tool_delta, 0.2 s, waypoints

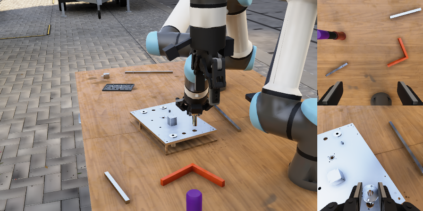R 107 516 1203, 2 76 64, 100 1 -4, 27. L 97 292 785, 0 100 0, -24 0 97, 85. Camera 1393, -1 38 93, 100 4 0

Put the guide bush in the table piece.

R493501500501501501475 L500500500500500500500
